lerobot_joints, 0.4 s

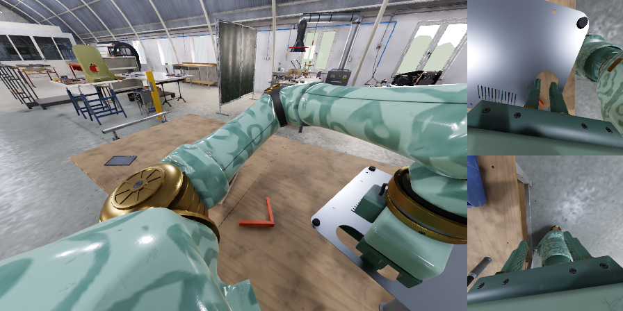R joints 99 75 -78 118 138 -124 -53, 423 -359 224, 0 0 -100, -64 -77 0, 72. L joints 114 33 -75 130 151 -130 -110, 364 112 304, 16 4 -99, -96 -25 -16, 19. Torso joints 262. Base. Head 69 33. Camera 130 83 556, 30 78 -55, 93 -36 0
{"right_j1.pos": 99.3, "right_j2.pos": 74.6, "right_j3.pos": -77.9, "right_j4.pos": 118.3, "right_j5.pos": 137.7, "right_j6.pos": -123.6, "right_j7.pos": -52.9, "right_grip.pos": 65, "left_j1.pos": 114.4, "left_j2.pos": 32.7, "left_j3.pos": -75.0, "left_j4.pos": 129.9, "left_j5.pos": 151.4, "left_j6.pos": -129.5, "left_j7.pos": -109.9, "left_grip.pos": 17, "t1.pos": 261.8, "forward.pos": 0.0, "left.pos": 0.0, "turn_left.pos": 0.0, "pan.pos": 69.1, "tilt.pos": 33.4}

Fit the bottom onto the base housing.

{"right_j1.pos": 99.3, "right_j2.pos": 74.7, "right_j3.pos": -77.9, "right_j4.pos": 118.4, "right_j5.pos": 137.6, "right_j6.pos": -123.5, "right_j7.pos": -52.9, "right_grip.pos": 65, "left_j1.pos": 114.9, "left_j2.pos": 32.6, "left_j3.pos": -75.1, "left_j4.pos": 130.2, "left_j5.pos": 151.2, "left_j6.pos": -129.7, "left_j7.pos": -109.4, "left_grip.pos": 36, "t1.pos": 262.0, "forward.pos": -9.7, "left.pos": 15.2, "turn_left.pos": 3.0, "pan.pos": 69.0, "tilt.pos": 33.4}
